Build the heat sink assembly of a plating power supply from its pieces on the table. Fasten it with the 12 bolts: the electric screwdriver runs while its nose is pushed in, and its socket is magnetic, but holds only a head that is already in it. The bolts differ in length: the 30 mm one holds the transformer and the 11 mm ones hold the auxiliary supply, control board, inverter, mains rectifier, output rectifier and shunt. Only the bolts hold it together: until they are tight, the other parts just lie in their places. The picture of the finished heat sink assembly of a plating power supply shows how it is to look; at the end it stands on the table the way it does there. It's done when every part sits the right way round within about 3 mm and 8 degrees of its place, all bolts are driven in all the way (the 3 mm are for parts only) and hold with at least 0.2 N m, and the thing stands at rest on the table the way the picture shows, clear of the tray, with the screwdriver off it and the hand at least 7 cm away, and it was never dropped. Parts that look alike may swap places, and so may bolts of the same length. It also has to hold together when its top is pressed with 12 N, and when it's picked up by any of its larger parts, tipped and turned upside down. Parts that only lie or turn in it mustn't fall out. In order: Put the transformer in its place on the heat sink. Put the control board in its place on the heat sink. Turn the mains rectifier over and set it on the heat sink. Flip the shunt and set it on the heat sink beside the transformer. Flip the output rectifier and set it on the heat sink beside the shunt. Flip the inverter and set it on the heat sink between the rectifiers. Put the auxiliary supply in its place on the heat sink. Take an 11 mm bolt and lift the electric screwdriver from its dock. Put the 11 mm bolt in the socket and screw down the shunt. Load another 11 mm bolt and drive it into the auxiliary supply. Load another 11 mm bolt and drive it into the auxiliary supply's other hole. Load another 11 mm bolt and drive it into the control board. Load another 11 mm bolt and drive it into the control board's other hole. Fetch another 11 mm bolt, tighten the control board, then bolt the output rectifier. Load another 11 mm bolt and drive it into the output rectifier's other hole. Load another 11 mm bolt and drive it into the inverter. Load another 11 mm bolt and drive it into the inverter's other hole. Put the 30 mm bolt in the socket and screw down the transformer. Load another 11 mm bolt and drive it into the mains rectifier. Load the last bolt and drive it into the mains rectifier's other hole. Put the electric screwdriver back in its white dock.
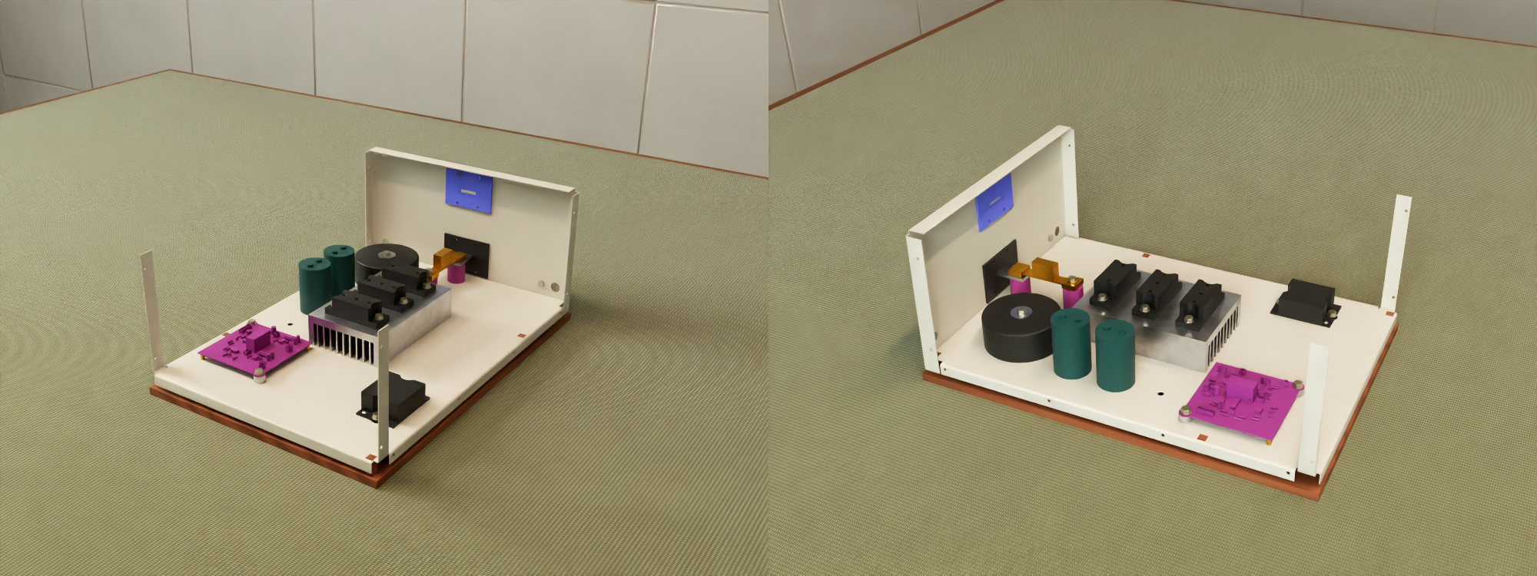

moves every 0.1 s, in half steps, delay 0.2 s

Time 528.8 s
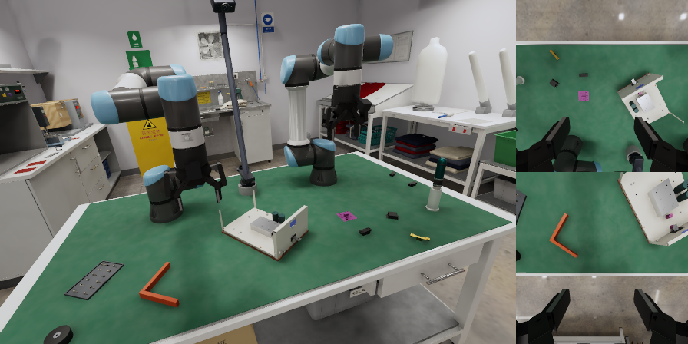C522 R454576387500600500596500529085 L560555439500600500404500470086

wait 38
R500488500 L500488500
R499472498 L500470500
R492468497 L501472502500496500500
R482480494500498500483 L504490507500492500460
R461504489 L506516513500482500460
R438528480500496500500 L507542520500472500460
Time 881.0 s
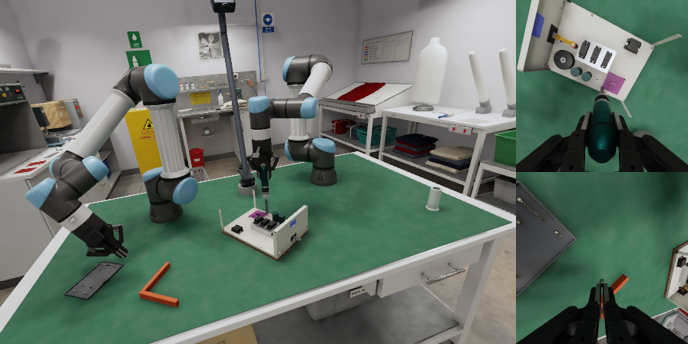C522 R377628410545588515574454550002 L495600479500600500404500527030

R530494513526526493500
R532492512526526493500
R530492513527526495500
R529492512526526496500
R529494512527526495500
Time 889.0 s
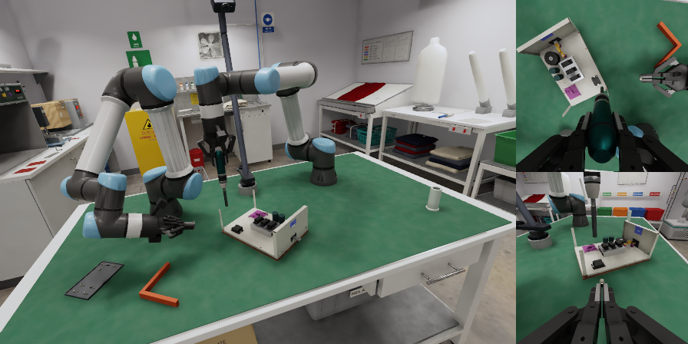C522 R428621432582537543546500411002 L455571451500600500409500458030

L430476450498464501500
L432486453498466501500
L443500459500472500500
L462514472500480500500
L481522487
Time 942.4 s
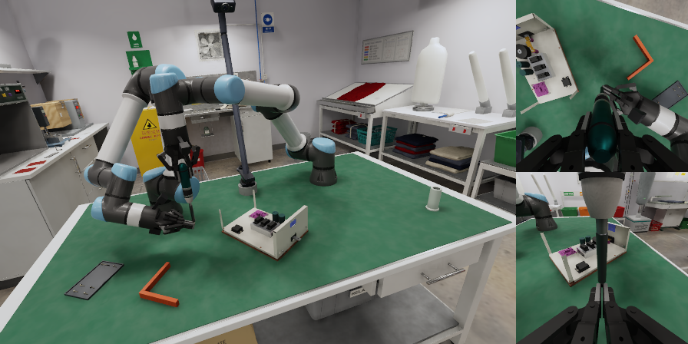C522 R427621433592538511512500401002 L431574433500600499415500447030

L501500502500524500500
L500500500500528500500
L498498501500528500500
L500500500500528500500
L500498500500528500500
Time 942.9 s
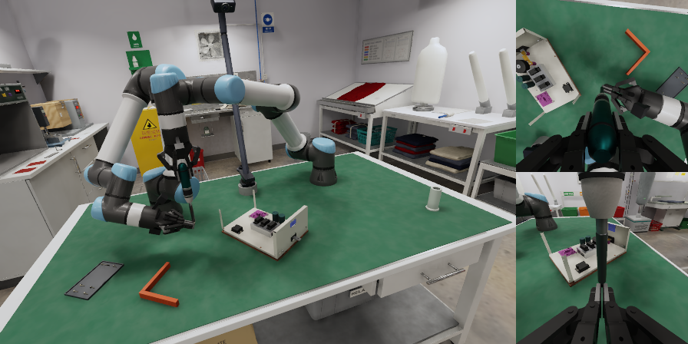C522 R427621433592538511512500401002 L431574433500600499407500464030

L500498500500528500500
L500498500500528500500
L500498500500526500500
L500498500500528500500
L500498500500528500500
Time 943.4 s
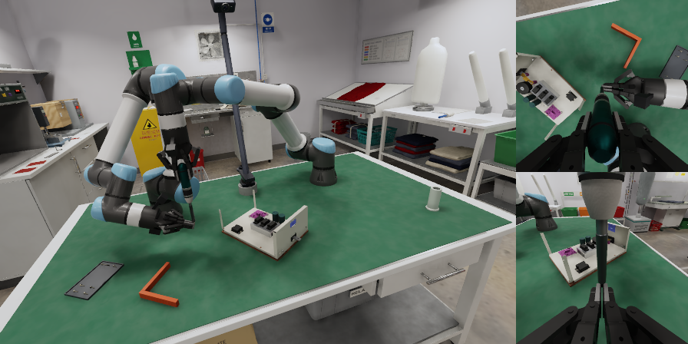C522 R427621433592538511512500401002 L431574433500600499400500491030

L500498500500528500500
L501498502500528500500
L501498502500528500500
L500498500500528500500
L500498500500528500500
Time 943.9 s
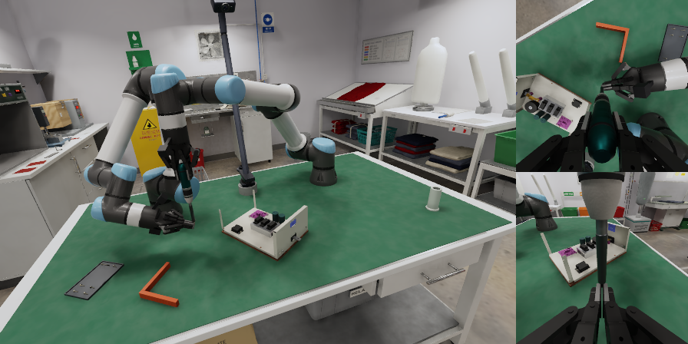C522 R427621433592537511512500401002 L431574434500600499402500517030

L500498500500528500500
L500498500500522500500
L500500500500512500500
L500500500500502500500
L500500500500492500500
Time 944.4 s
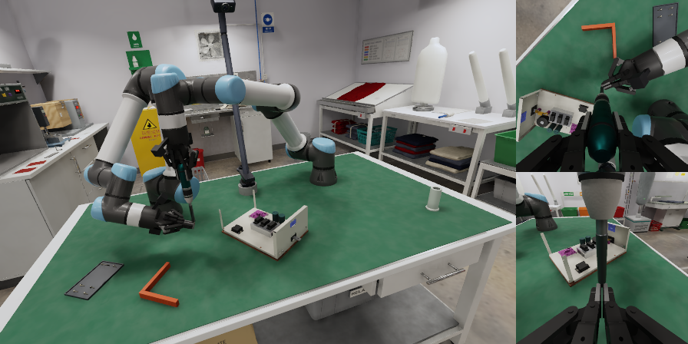C522 R427621433592538511512500401002 L431574433499600499408500540030

L500498500500484500500
L500498500500482500500
L500498500500484500500
L500498500500484500500
L500498500500488500500
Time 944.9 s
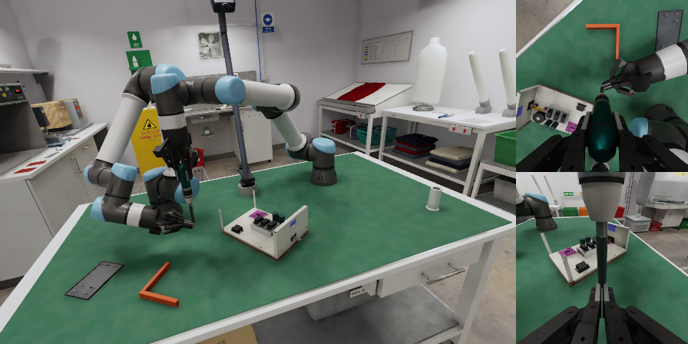C522 R427621433592538511512500401002 L431574433500600499405500530030

L500498500500500500500
L500498500500506500500
hold
L500498500500502500500
hold
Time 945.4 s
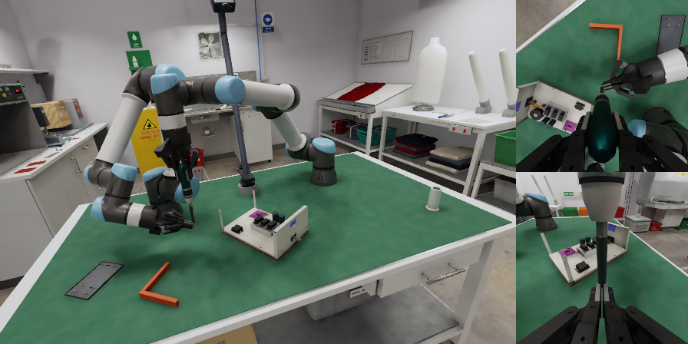C522 R427621433592538511512500401002 L431574433500600499404500527030

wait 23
R500500500500500500514
R500500500500500500511
hold
hold
hold
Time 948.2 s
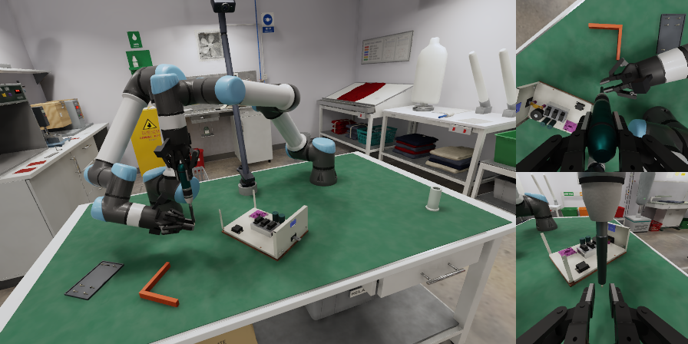C522 R427621433592538511512500401019 L431574433500600499404500527030

hold
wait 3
R485500498 L500490500
R465496496 L500476500
R452496491493498501500 L504468502
R448498487484492503500 L511468504
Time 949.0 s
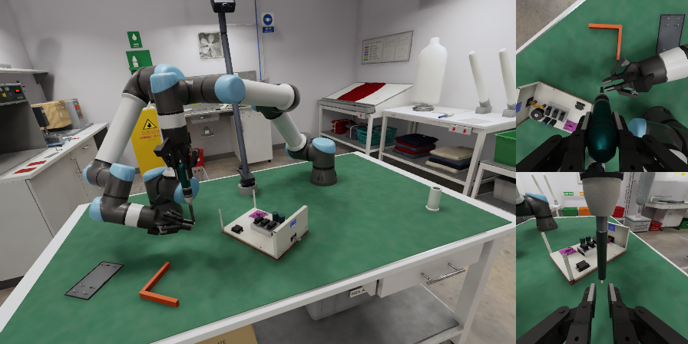C522 R425621433592538511512500401017 L431573433500600499404500527030

R452502484476488505500 L524474506
R456504483470486508492 L540478510
R463504485468486509500 L554488514
R466504482465484509500 L568496517
R469506482467484508500 L574502521
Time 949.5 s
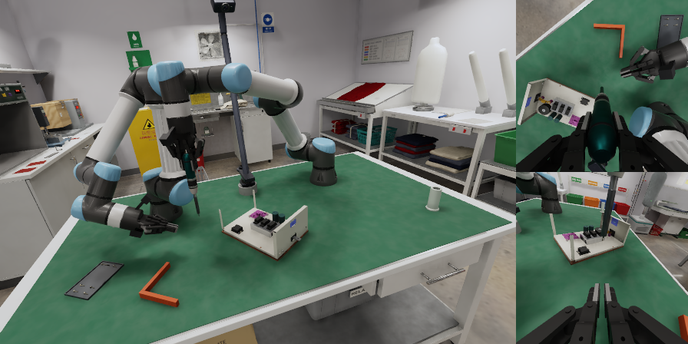C522 R412621429589544511521481404008 L437566435500600499404500527030

R470506484468482509500 L574506521
R471506485469482511500 L575510519
R473504484469482511500 L577510521
R473504484469482511500 L575510519
R474506485471480509500 L572510519
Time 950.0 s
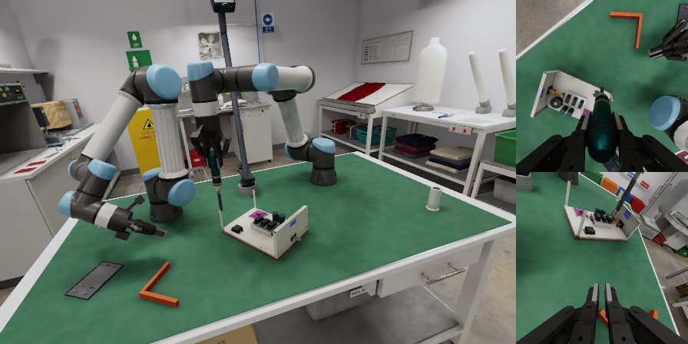C522 R403622424584554510538456419008 L458569440499600499404500527030

R474506485471480509500 L575510519
R474506485471480509500 L574510521
R474504483469480511500 L574512521
R476506484472478511500 L572512519
R477506486474478510500 L572512519
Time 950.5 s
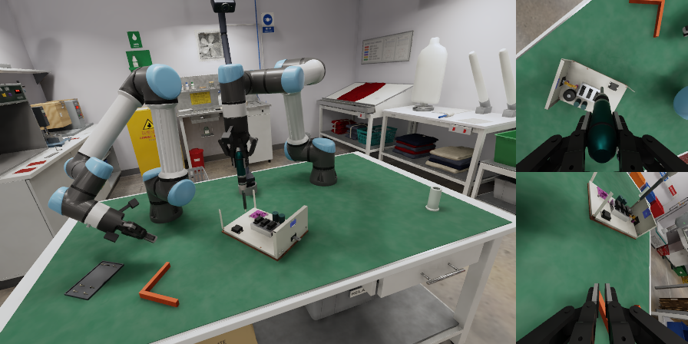C522 R396624420577563508556440443008 L478572446499600499404499527030

R477506486474478510500 L571516518
R474504485472476511500 L568522517
R474504485474476512500 L558526515
R476506484475476511500 L542530511
R476506484477476510500 L524532506
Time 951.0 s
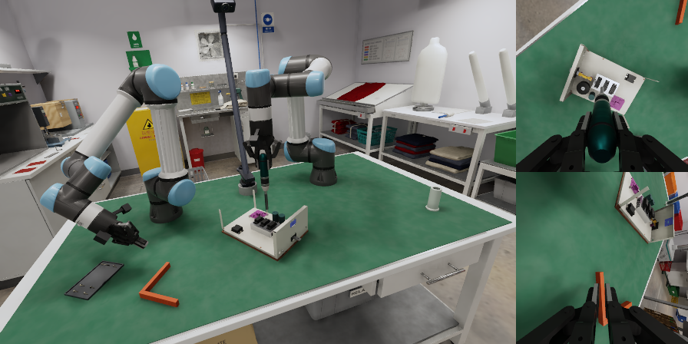C522 R389625416569572506571435474008 L497578451499600499404499527030

R474506485477474510500 L511532504
R474506485475474511500 L504530502
R476506484476474513500 L500526500
R476504484478472511500 L500520500
R474504485478472511500 L500514500
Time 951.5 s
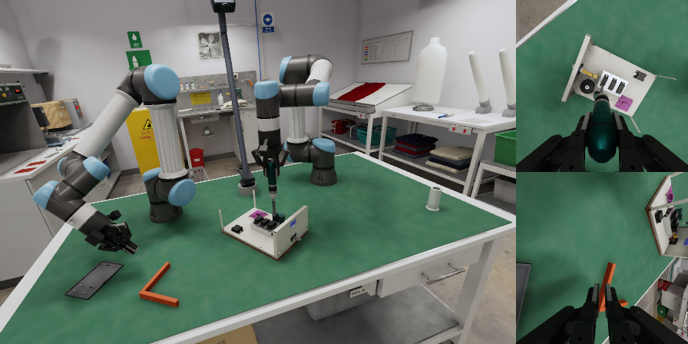C522 R382627412560580505579440506008 L502587452500600499404500527030

R474506485478474511500 L500508500
R476506484481472511500 L500504500
R476506484481472511500
R476504484481472511500
R474504485481470511500
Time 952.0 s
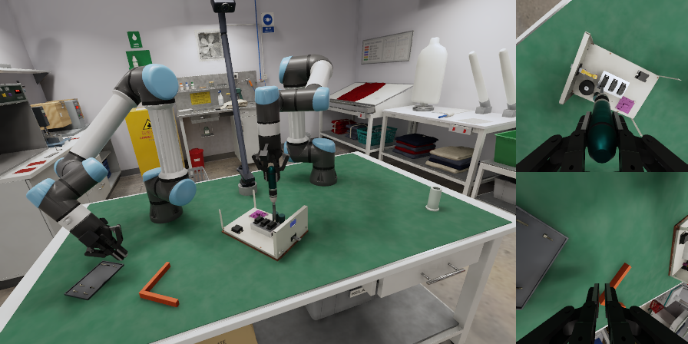C522 R375628408551586503579452539008 L502590452500600499404500527030

R474506485482470513500
R477506486482470513500
R477506486484470512500
R474508485485470513500
R473508484485468513500
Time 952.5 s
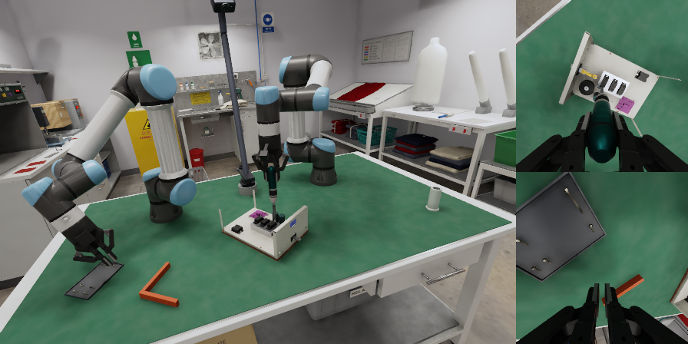C522 R368630404541591501567470567008 L502590452500600499404500527030

R474508485485468513500
R474510485488468513500
R476510484488470513500
R476512484488468513500
R476514484488468513500
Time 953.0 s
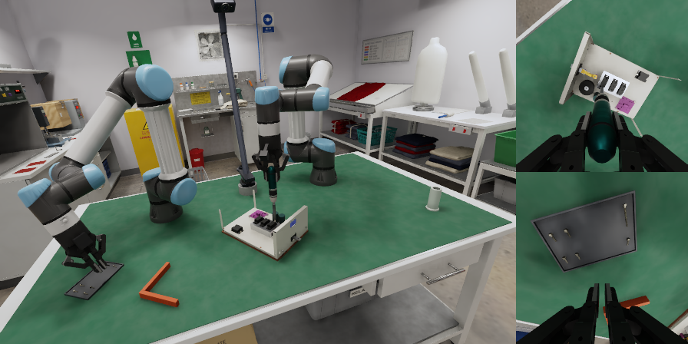C522 R361632399530596499546486588008 L502590452500600499404500527030

R477520486489470512500
R480522489491474511500
R486526493494482508500
R493530495497492505500
R499528498
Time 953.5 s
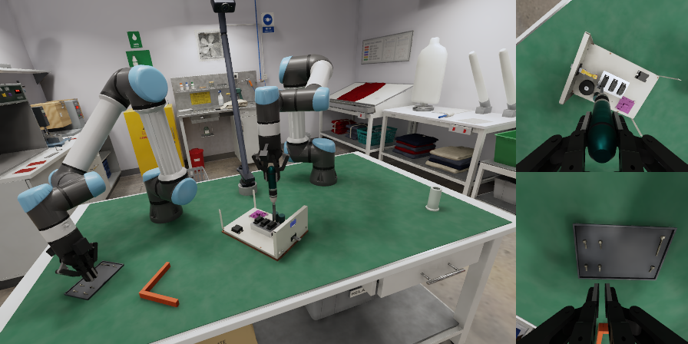C522 R355637396520598497521499598008 L502590452500600499404500527030

R500520500
R500510500
hold
hold
hold
